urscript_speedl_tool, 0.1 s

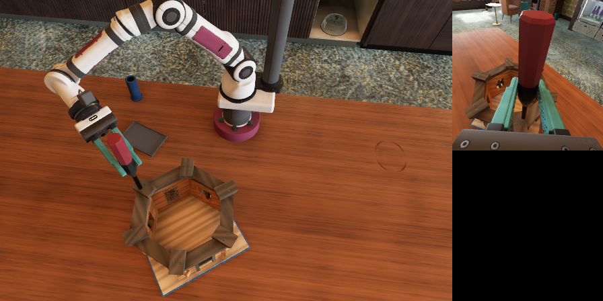R -215 616 345, 62 42 -67, -73 0 -68, 30. Camera 936, 0 85 53, 100 0 0

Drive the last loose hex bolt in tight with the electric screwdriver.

speedl(in_tool([0.000, 0.000, 0.000, 0.00, 0.00, 0.00]), a=5)
rq_move(254)
